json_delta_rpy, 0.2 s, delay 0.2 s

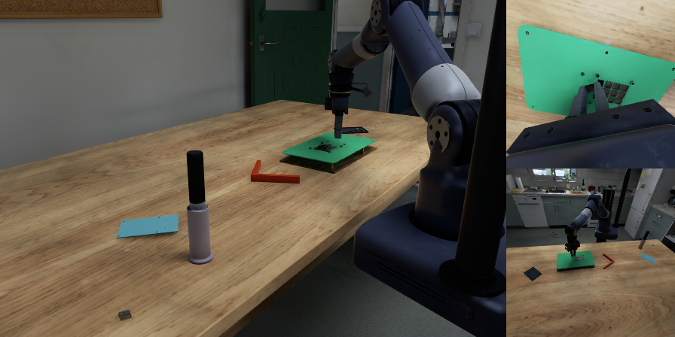R 618 -255 71, 0 0 -100, -74 67 0, 16. Base. Camera -328 726 417, 78 -54 -33, -57 -82 -1

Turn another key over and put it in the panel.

{"arm": {"position": {"x": -2.8, "y": 5.4, "z": -6.1}, "rotation": {"roll": 0.0, "pitch": 0.0, "yaw": -7.8}, "grip": 0.12}}
